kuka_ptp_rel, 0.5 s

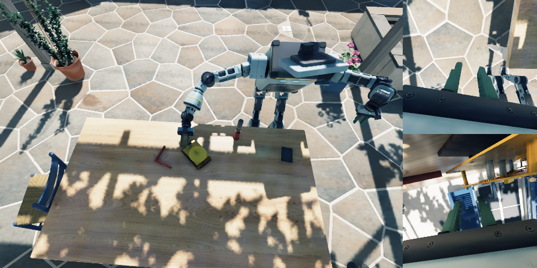R joints 59 79 -55 60 29 25 -123, 576 -717 857, 97 -1 -24, 2 100 2, 30. L joints 120 74 -65 115 96 -107 -152, 441 394 1039, 15 0 -99, -23 -97 -3, 30. Torso joints 376. Base. Camera 1254 -565 2187, -50 -3 -86, -6 100 0

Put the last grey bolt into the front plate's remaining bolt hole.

R: PTP_REL {A1 -0.55, A2 1.13, A3 0.41, A4 1.45, A5 0.78, A6 -0.49, A7 -0.24}
